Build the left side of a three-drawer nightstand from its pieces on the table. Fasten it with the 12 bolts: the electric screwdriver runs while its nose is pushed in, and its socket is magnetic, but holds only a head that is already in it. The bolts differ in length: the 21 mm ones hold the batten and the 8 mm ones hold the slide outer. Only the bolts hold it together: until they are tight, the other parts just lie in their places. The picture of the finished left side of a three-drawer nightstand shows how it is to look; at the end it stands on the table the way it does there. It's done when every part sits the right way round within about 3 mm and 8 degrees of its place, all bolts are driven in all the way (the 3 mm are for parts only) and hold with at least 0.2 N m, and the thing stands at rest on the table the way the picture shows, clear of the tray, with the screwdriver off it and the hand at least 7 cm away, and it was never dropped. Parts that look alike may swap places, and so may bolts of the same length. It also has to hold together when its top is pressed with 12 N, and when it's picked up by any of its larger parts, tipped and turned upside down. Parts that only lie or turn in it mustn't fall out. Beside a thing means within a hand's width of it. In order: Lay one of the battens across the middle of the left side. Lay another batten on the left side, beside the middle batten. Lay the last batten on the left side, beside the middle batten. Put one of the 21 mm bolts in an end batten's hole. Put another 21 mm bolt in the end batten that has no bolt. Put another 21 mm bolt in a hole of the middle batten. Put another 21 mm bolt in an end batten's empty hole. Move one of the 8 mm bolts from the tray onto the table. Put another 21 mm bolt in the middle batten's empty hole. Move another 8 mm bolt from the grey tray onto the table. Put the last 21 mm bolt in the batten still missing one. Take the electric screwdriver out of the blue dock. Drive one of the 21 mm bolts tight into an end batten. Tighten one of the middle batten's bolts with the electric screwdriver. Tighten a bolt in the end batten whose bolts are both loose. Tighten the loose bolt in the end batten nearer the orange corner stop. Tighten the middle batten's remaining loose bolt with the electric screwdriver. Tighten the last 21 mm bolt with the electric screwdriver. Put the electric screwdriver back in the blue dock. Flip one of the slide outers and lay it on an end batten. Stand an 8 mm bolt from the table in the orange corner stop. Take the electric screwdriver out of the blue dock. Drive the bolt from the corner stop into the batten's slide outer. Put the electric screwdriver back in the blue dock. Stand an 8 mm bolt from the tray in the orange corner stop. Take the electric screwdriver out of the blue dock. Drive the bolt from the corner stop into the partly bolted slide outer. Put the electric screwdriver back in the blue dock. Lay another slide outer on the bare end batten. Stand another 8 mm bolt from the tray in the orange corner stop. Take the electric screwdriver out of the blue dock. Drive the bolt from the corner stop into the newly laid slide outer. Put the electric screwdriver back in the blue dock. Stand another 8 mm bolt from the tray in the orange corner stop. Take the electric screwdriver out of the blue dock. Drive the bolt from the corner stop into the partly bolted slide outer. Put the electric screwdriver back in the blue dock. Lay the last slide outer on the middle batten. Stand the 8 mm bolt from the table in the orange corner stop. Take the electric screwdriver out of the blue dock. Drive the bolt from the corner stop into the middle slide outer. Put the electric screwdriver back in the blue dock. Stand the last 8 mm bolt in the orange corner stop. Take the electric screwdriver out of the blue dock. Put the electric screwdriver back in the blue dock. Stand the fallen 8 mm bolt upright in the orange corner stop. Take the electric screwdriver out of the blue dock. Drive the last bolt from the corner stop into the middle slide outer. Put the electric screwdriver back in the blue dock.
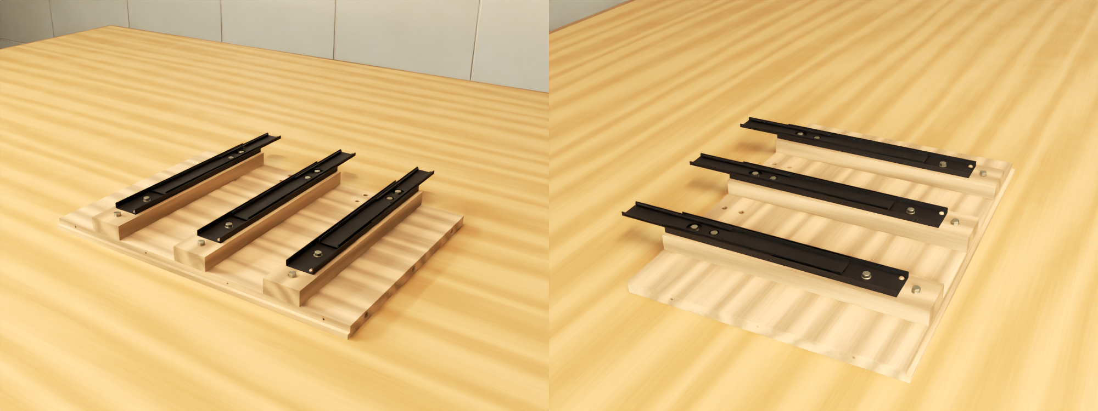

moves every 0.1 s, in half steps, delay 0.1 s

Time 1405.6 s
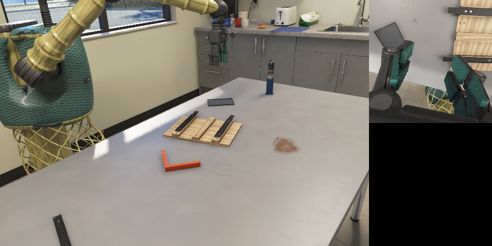C525 R537585603498600498436497423062e427497567

hold
hold
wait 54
R495496497500504500500
R490494489500510500500
R483490480500518500500
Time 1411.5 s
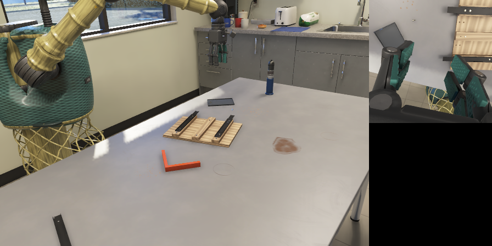C525 R536584602499600498433497425062e426496567

R475488469500526500495
R465488457500534500500
R456486446500540500496
R448486433500544500500
R440488424500548500500
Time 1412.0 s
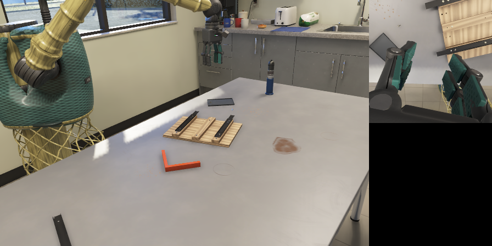C525 R527581591499600498415498448056e419488562

R436492420500548500500
R434494421500546502497
R434496421500544502500
R436500418500544502500
R437502416500542500500
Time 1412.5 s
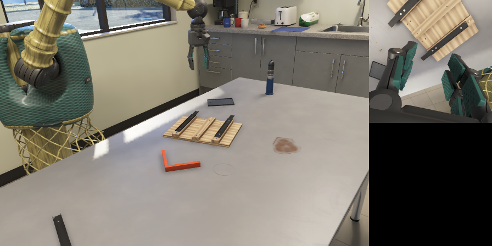C525 R510580569498600500401498490052e403475553

R437504414498542500500
R435504414498540502500
R433502415500540502496
R435504414500540500500e452476489
R437506414498540500500
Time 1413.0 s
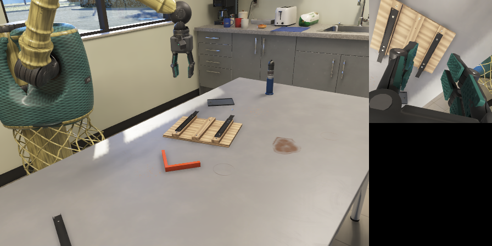C525 R492581545499600501404499530048e388467546

R438506418498540502500
R435506416498540502500
R433508415498538500500
R429506417500538500497
R433508417500538500500
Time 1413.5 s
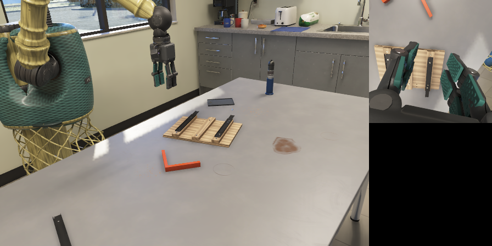C525 R472583519499600501425499566045e373461541

R438510410498540502500
R443512413498540502500
R442510421498538500500
R436514422498538500500
R432518421498538502503
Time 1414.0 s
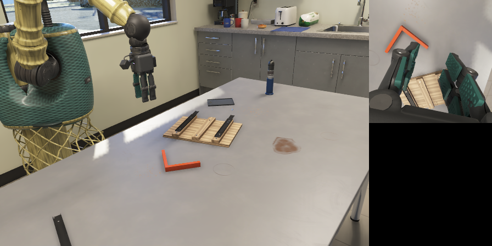C525 R454587495500600501455499589046e365460537

R434522421498538502500
R434522421498538500497
R434520421498538500500e494502487
R434520421498540500500
R436522422498540500500
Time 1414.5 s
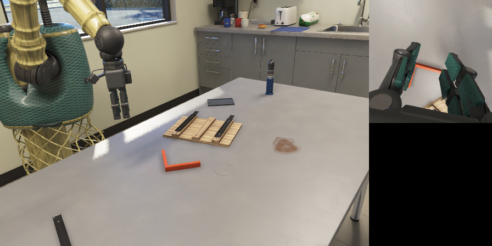C525 R436593473500600501491499600044e362461531

R438526422500538500500
R438526420500538502500
R436528420498540502500
R438532424498540500500
R440538424498540500500
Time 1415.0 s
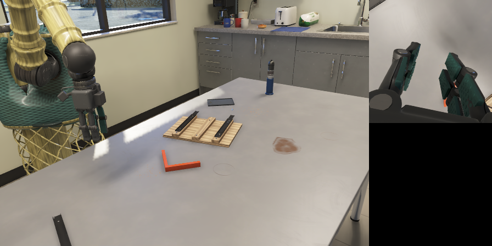C525 R419601451500600501528498596044e362465522

R444544423498540500500
R447550427498538502500
R448556431498538502500
R448564435498540500500
R455570444498538500500
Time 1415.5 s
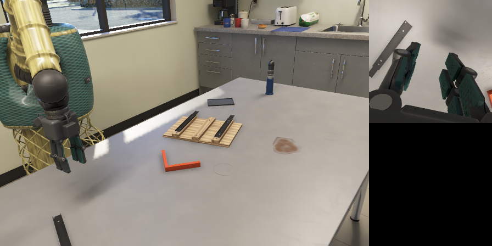C525 R404616431500600501562499578044e366475508

R463572455498536500500
R469574464498532500500
R475574467498528500500
R482564472498522500500
R487552480498518500500
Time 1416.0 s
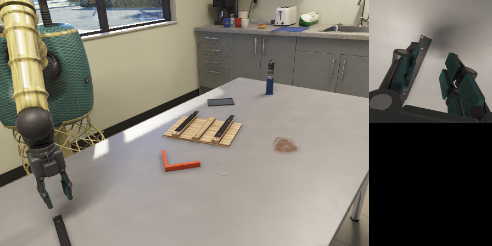C525 R396636420500600501582500557044e371488495

R490536489498512500500
R492526497498508500500
R496512501
R498504502
hold
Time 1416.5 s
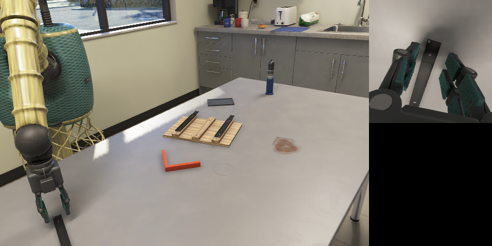C525 R394642418500600500586500551044e373492492

hold
hold
hold
R500498500
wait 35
R500502502
R500504502
R500506502
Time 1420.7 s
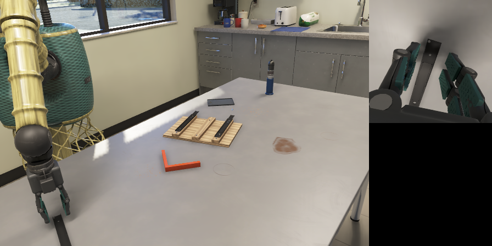C525 R394643418500600500586500551044e373492492

R500508500
R498508500500502498500
R498508500
R500508500
R500508500
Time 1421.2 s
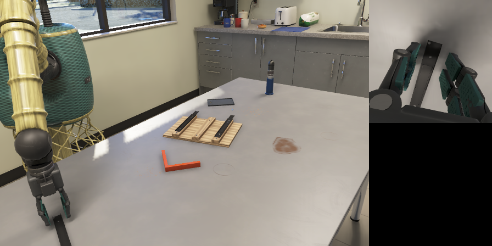C525 R394645418501600500586500551044e372494490

R500508500
R498508502
R498508502
R500508502
R500510500
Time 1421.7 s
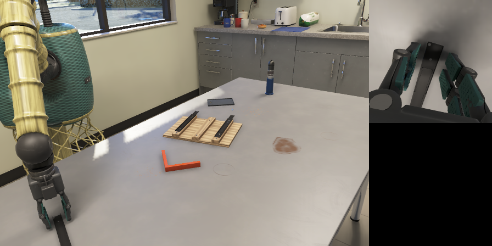C525 R394648418500600500586500551044e373495489

R498508500
R500506500
hold
R500498502
hold
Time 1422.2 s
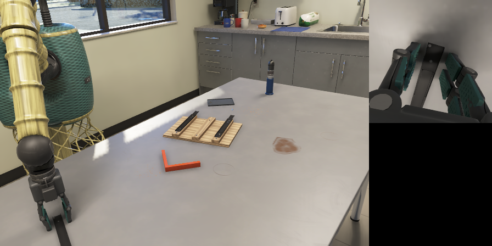C525 R394650418500600500586500551044e373496488

hold
hold
hold
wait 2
R500498500500500500496
hold
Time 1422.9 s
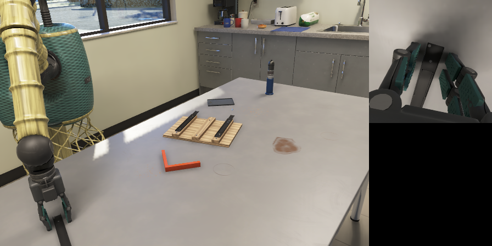C525 R394649418500600500586500551041e373496488

R500496500
R500496500500500500460
hold
hold
hold
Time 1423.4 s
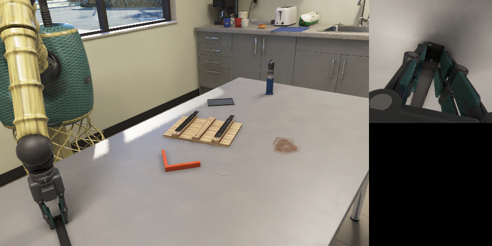C525 R394649418500600500586500551024e373496488

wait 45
R500496502500498500500
R503490504
R505480507500496500500
R510472515500490500500
R518468526500484500500
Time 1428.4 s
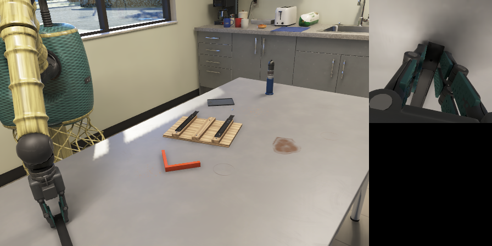C525 R395646419500600501585499553024e372494490

R525466535498478500500
R537464543498472500500
R548464556500468500500
R558466564502466500500
R561472570502464500500
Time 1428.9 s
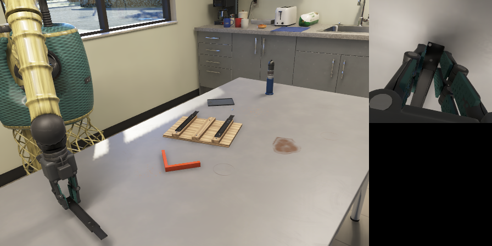C525 R403638429500600500571500570024e373487497

R565478571500464500500
R571484573500464500500
R573490574500464500500
R570494577502466498500
R569492575502466498500
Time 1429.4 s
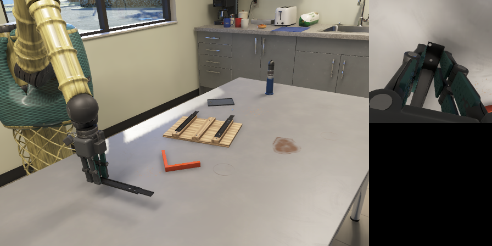C525 R423633450499600500540500592024e379480510

R573488572500466498500
R575490574500468500500
R574492576500468500500
R571494575502466498500
R569494575502468498500
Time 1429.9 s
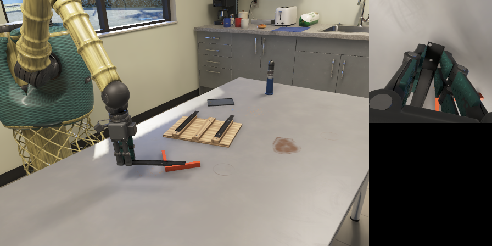C525 R443631471499600500508500600024e387479519

R567494575500468500500
R565494575500468500500
R565496575502468498500
R563498574502466498500
R567500573502466498500
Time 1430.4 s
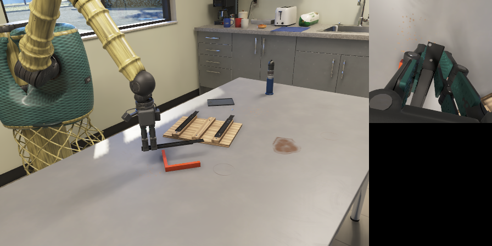C525 R460630490499600500480500598024e393479525

R574500576500468500500
R574500578500468500500e541514532
R570500577502466498500
R565504575502466498500
R565508573502466498500
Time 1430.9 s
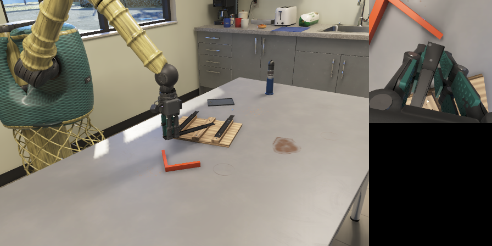C525 R479631511499600500450499587024e403483533

R567510575500464498500
R567510575500462498500
R563510570502462500500
R559512560502464500500
R550512551502468498500
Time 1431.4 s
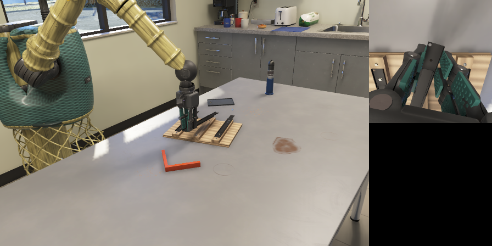C525 R499634532498600500421499561024e416492539

R541512543500474498500
R529510530500480498500
R517512518502484498500
R509508509
R503502504500498500500
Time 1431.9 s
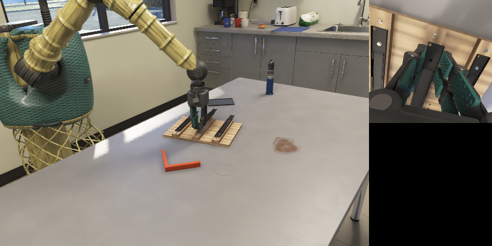C525 R508637541499600500410499543024e421497540

hold
hold
hold
hold
R500498500
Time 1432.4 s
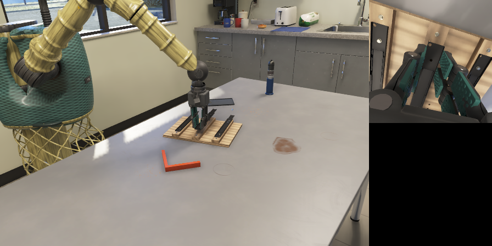C525 R508637541499600500410499543024e421497541

hold
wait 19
R498500500
R498502500
R498506500
R498508502
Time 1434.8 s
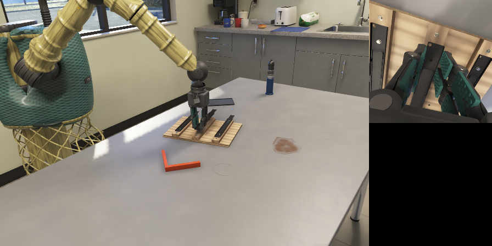C525 R508638541499600500410499543024e421497541

R500508502
R500508502502500498500
R500508502
R500508502
R500508502
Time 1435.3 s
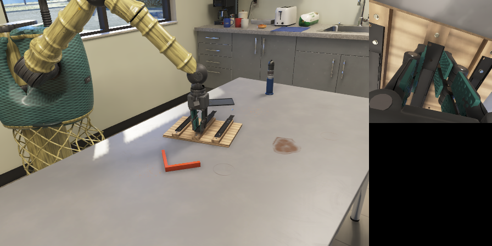C525 R508641542500600501410500543024e422499540

R500506500
R500504500
R500504500
R500504500
R500504500
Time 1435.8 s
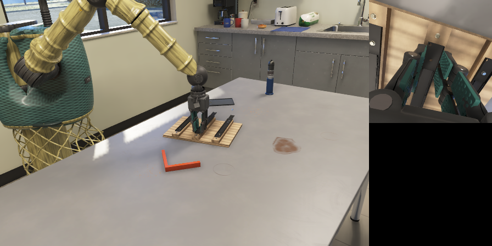C525 R508643542500600500410500543024e423500540

R500506502
R500508502
R500500500500500500500
hold
hold
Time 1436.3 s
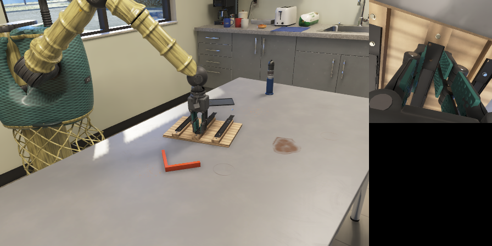C525 R508643541500600501410500543024e423500540

R500498502
hold
hold
hold
hold
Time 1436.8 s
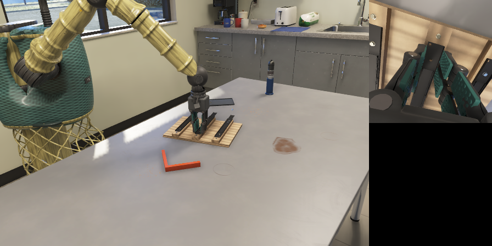C525 R508643541500600501410500543024e423500540

R498500502498498500500
R498502502498496500500
hold
R500502502500500502500
hold
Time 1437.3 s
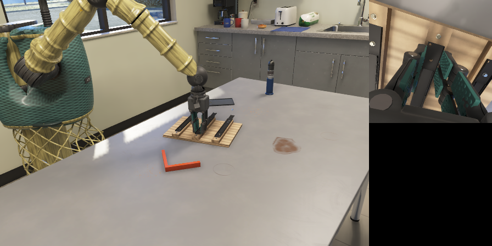C525 R508643541500600500410500543024e423500541

R500502502498502500500
hold
R500502500
R500502500500498502500
hold
